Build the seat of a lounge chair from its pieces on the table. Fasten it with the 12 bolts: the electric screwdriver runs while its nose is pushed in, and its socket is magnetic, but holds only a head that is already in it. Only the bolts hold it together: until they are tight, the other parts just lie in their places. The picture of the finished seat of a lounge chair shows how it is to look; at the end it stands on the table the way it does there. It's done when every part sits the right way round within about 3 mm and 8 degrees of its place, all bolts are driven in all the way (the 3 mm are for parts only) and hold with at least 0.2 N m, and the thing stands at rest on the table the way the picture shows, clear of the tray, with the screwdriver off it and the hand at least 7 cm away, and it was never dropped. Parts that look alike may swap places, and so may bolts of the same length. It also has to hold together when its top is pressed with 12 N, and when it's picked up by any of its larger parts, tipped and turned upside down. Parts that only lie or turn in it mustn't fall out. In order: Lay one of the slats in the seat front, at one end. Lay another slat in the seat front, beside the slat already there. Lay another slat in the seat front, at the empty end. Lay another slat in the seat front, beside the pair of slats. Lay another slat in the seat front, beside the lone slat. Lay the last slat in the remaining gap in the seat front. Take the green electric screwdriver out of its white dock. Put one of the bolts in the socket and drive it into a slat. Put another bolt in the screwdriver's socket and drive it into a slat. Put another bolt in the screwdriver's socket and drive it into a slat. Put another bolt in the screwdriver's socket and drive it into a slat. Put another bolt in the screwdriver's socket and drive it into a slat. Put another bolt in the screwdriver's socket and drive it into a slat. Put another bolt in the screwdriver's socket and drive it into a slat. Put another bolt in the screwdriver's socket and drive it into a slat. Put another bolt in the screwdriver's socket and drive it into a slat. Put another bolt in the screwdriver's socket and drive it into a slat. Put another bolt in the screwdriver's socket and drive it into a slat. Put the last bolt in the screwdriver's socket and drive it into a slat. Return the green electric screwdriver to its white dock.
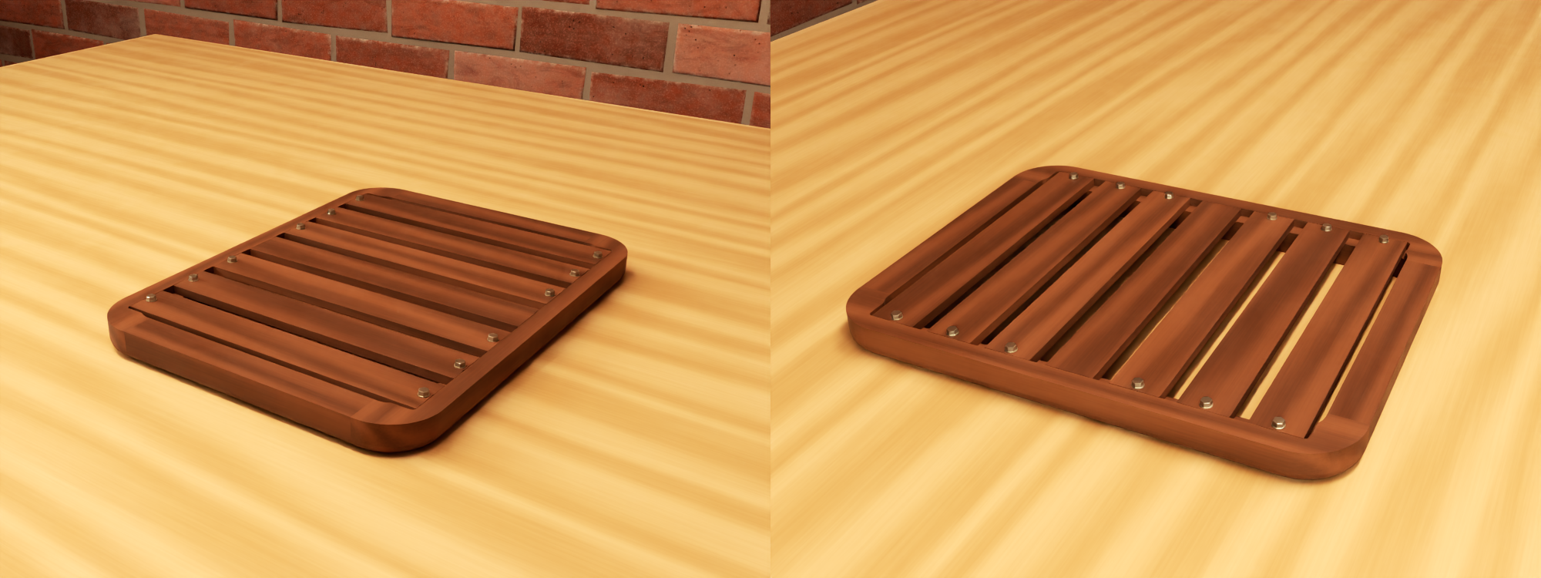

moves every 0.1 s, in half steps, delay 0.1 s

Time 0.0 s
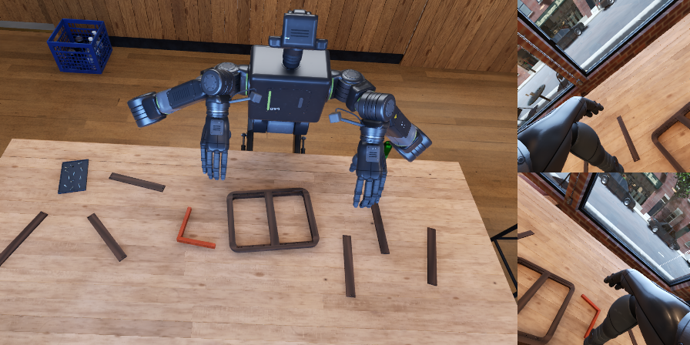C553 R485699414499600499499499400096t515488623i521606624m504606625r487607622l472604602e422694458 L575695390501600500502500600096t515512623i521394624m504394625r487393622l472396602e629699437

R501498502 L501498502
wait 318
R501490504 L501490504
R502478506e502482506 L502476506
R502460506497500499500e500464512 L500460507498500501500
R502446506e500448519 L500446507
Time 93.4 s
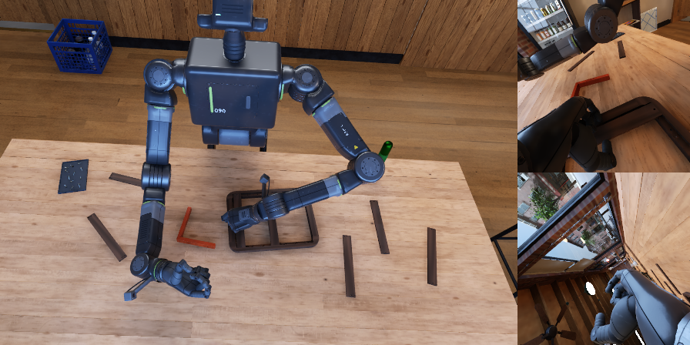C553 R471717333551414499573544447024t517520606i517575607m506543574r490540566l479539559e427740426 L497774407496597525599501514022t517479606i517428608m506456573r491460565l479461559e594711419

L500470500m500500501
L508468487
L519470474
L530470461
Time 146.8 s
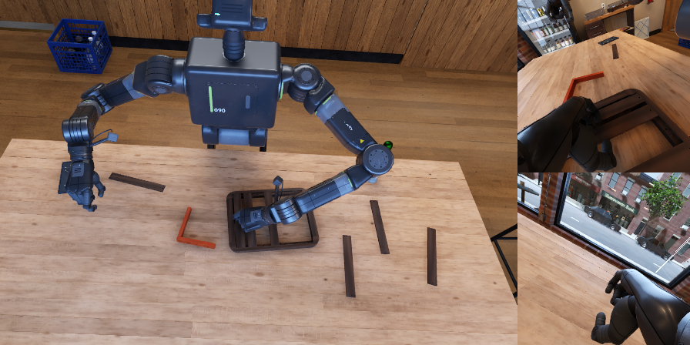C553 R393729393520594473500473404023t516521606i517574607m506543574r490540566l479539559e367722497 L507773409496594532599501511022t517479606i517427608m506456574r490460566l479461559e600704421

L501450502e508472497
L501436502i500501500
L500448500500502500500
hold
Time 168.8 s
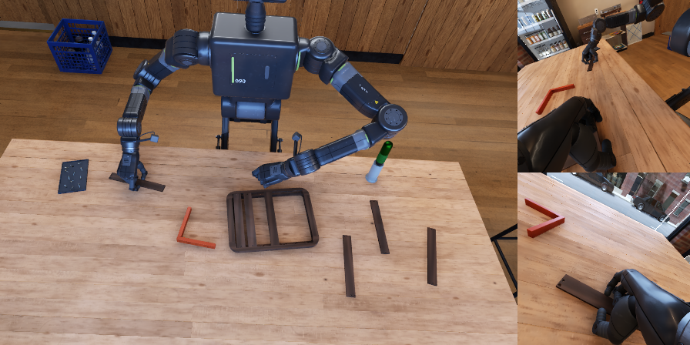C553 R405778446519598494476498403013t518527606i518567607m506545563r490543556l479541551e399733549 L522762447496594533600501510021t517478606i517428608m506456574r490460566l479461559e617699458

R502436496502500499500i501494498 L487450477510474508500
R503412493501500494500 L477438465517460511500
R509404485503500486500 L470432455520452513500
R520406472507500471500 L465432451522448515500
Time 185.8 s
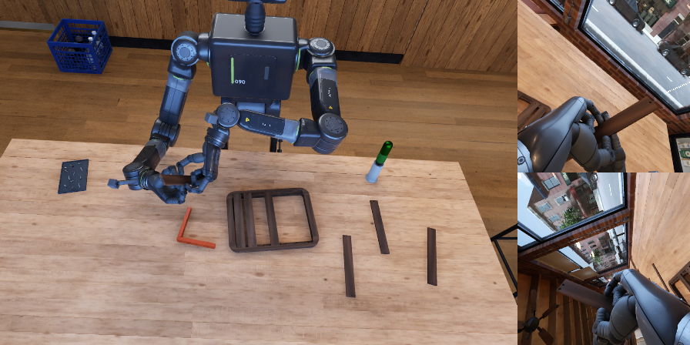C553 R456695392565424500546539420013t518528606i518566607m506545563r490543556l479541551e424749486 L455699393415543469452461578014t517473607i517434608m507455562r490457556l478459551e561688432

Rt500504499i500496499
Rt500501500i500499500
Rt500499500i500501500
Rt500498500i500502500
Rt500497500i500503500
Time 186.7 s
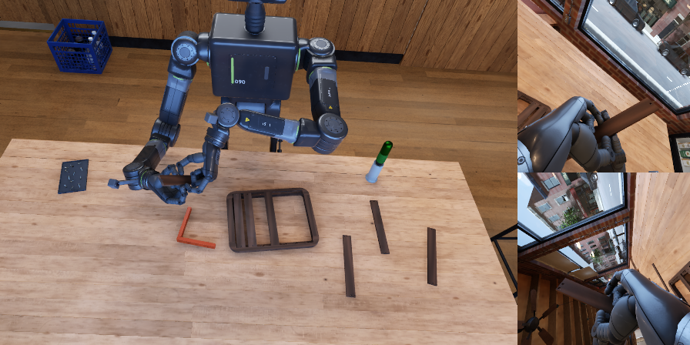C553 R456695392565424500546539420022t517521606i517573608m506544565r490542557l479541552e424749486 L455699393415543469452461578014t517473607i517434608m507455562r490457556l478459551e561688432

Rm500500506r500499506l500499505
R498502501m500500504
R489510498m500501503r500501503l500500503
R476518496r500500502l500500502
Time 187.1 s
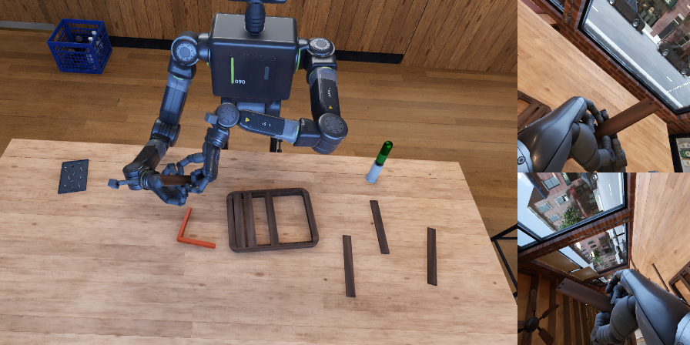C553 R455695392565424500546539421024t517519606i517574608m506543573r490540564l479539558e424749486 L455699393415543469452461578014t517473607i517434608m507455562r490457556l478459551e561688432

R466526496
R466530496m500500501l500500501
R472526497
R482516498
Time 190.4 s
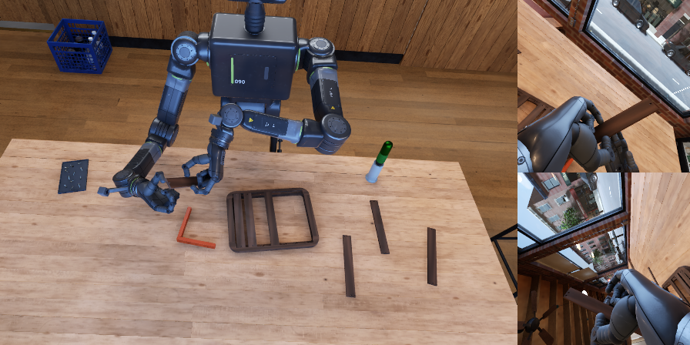C553 R447703391565424500546539420024t517519606i517574608m506544574r490540566l479539560e423749486 L461702392418546466447461576014t517473607i517434608m507455562r490457556l478459551e563688432

L595538500510482486500e554520510
L594538501510482486500e544550516
L593536499510482486500e539556520
L592538497512482485500
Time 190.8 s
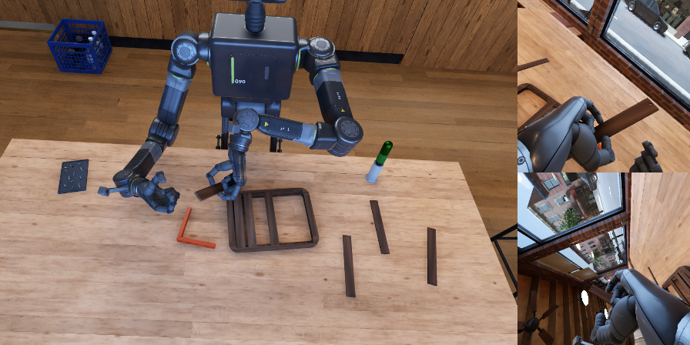C553 R447703391565424500546539420024t517519606i517574608m506544574r490540566l479539560e423748486 L482711391428557460434462565014t517473607i517434608m507455562r490457556l478459551e576696435

L592536495512482485500
L594536494510482486500
L595536495510480486500e551504517
L595538495510480486500
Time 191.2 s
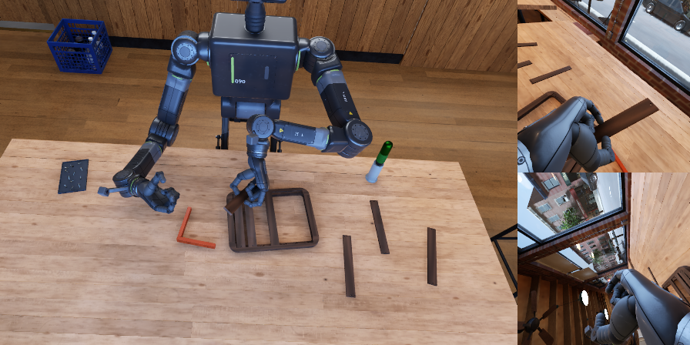C553 R447703391565424500546539421024t517519606i517574608m506544574r490540566l479539560e423748486 L500719389439566456423464553014t517473607i517434608m507455562r490457556l478459551e586699439

L595538495512482485500
L592540497512482485500
L592538497510482486500e545500521
L594538498510482486500
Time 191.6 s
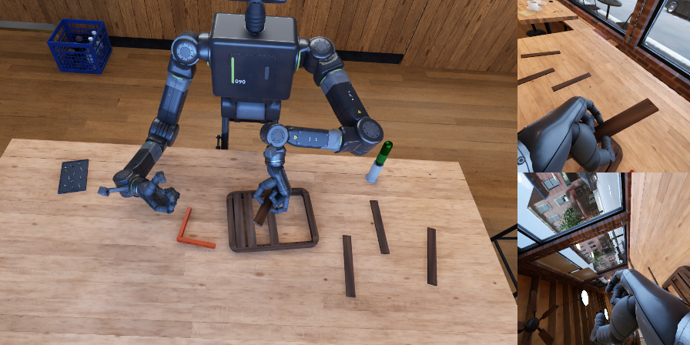C553 R447703391565424500546539420024t517519606i517574608m506544574r490540566l479539560e423749486 L519728388452575455414469540014t517473607i517434608m507455562r490457556l478459551e595700443

L599538495510482486500
L597540494512482485500
L595538495512482485500e537498524
L593538499510480486500
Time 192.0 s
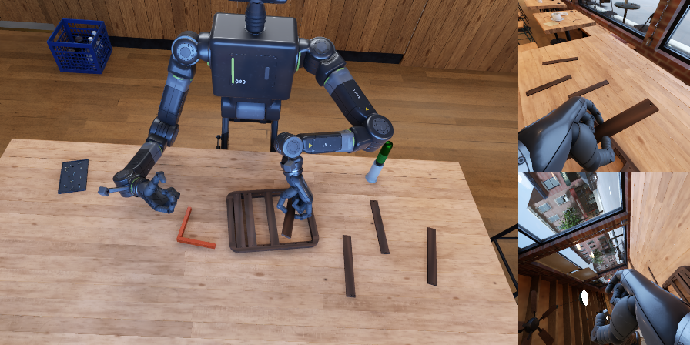C553 R447703391565424500546539420024t517519606i517574608m506544574r490540566l479539560e423749486 L539736386465582455407475527014t517473607i517434608m507455562r490457556l478459551e604700448

L594536498510480486500
L594538498510482486500e531498522
L594534498512482485500
L595534502512482485500
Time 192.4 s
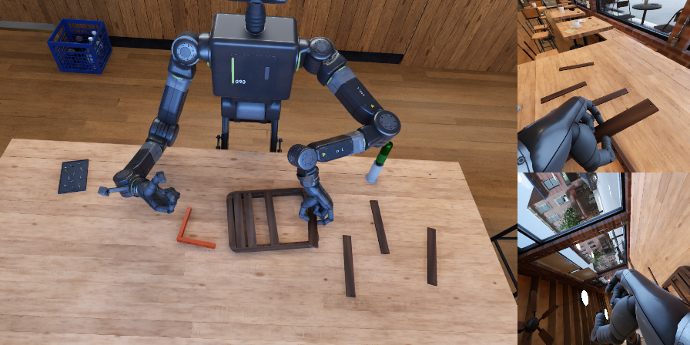C553 R447703391565424500546539421024t517519606i517574608m506544574r490540566l479539560e423749486 L558744385478588458403482514014t517473607i517434608m507455562r490457556l478459551e611700453

L594534501511480483500
L591536500509482485500
L590536496510482486500e514498515
L589538494510482486500
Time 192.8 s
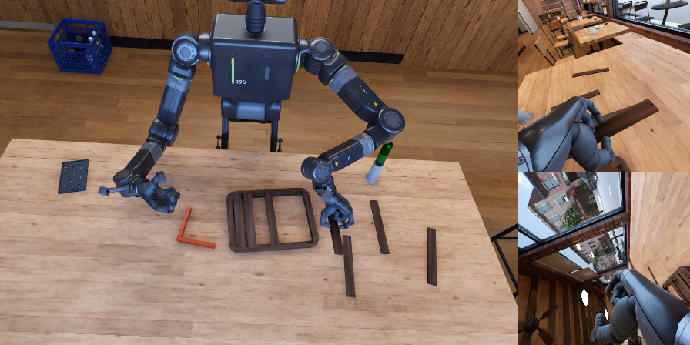C553 R447703391565424500546539420024t517519606i517574608m506544574r490540566l479539560e423749486 L577752385492592463400492500014t517473607i517434608m507455562r490457556l478459551e615701457

L587542491510482486500
L577550493508484487500t500494497
L549544494504490492500
L521536499
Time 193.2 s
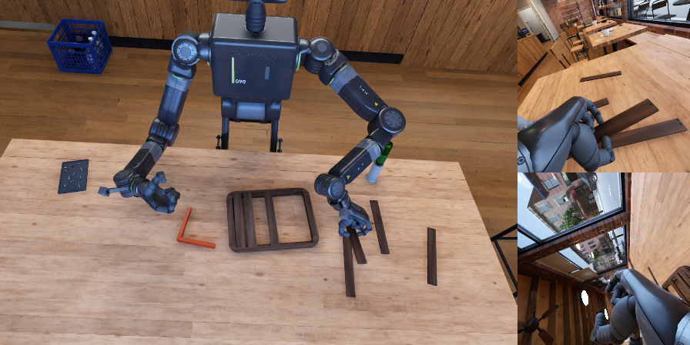C553 R447703391565424500546539421024t517519606i517574608m506544574r490540566l479539560e423749486 L593762383503595468401500490014t517473607i517434608m507455562r490457556l478459551e615702458

L504524502
L501514502
L501506502
L499504503
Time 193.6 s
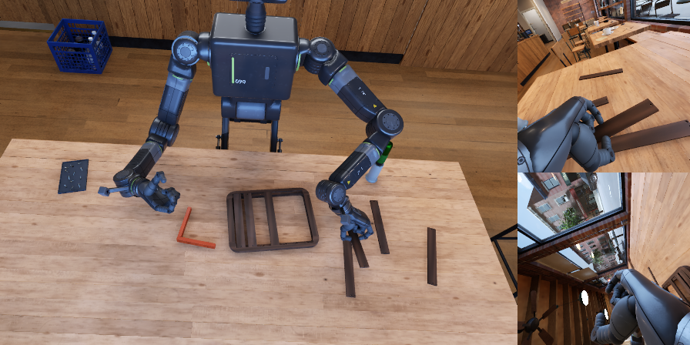C553 R447703391565424500546539420024t517519606i517574608m506544574r490540566l479539560e423749486 L594766383504595468401500489014t517473607i517434608m507455562r490457556l478459551e614704458

Le499494496
hold
hold
hold
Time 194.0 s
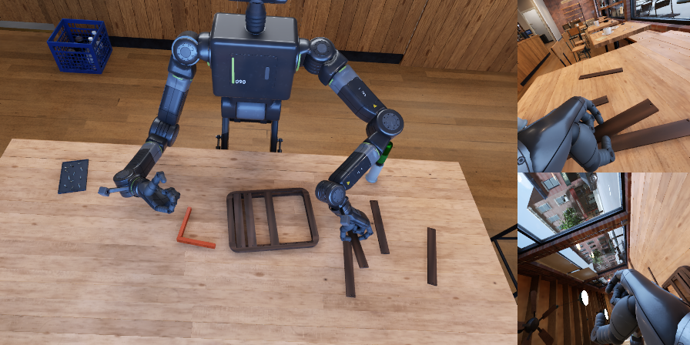C553 R447703391565424500546539420024t517519606i517574608m506544574r490540566l479539560e423749486 L593766383504595468401500489014t517473607i517434608m507455562r490457556l478459551e615703458

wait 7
B499499500
B495492500
B488481500
B481469500
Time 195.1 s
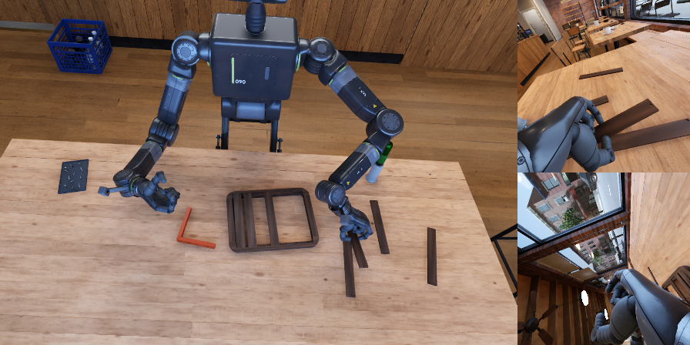C553 R446703391565424500546540421024t517519606i517574608m506544574r490540566l479539560e419749488 L592767384503595468401500489014t517473607i517434608m507455562r490457556l478459551e611703460

B475459500
B470452500
B468449500
B469450500
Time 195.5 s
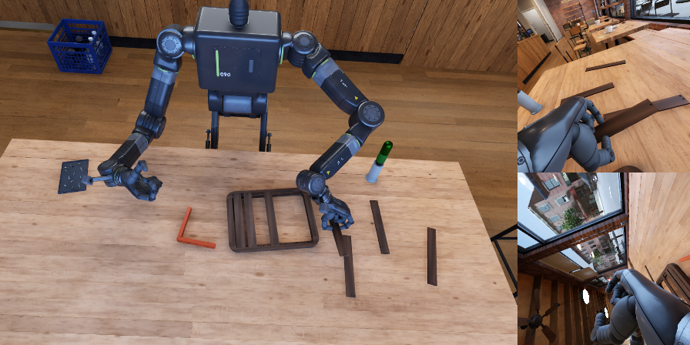C553 R427703404565424500546539420024t517519606i517574608m506544574r490540566l479539560e400749501 L573766396504595468401500489014t517473607i517434608m507455562r490457556l478459551e592703472

B472454501
B477462501
B483472500
B491485499
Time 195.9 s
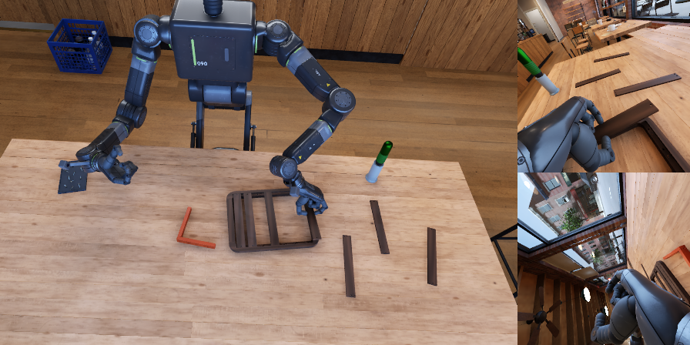C553 R409703416565424500546539420024t517519606i517574608m506544574r490540566l479539560e383749511 L555766409504595468401501489014t517473607i517434608m507455562r490457556l478459551e575703483

hold
hold
hold
hold
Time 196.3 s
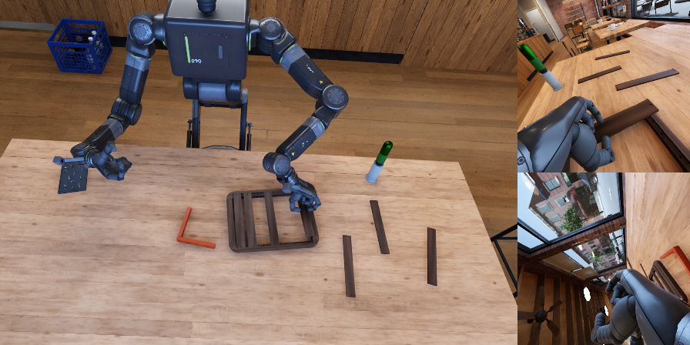C553 R408703417565424500546540421024t517519606i517574608m506544574r490540566l479539560e382749512 L554767409504595468401500489014t517473607i517434608m507455562r490457556l478459551e574703484

hold
hold
hold
hold
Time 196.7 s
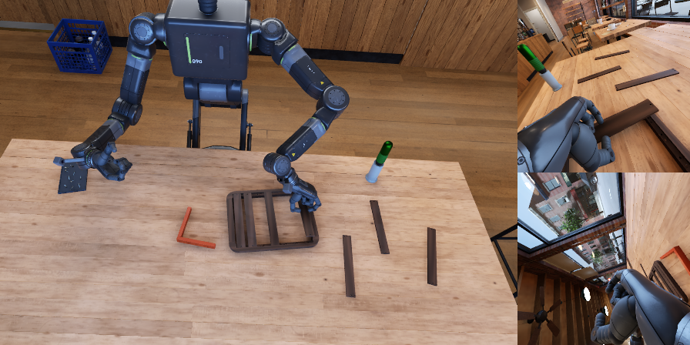C553 R407703417565424500546539420024t517519606i517574608m506544574r490540566l479539560e382749512 L553766409504595468401500489014t517473607i517434608m507455562r490457556l478459551e574703484

hold
hold
hold
hold
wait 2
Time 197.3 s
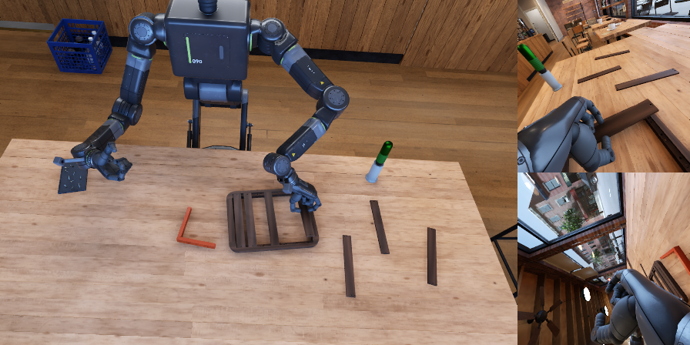C553 R407703417565424500546539420024t517519606i517574608m506544574r490540566l479539560e382749512 L553766409504595468401500489014t517473607i517434608m507455562r490457556l478459551e574703484

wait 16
Lt499494498
hold
hold
hold
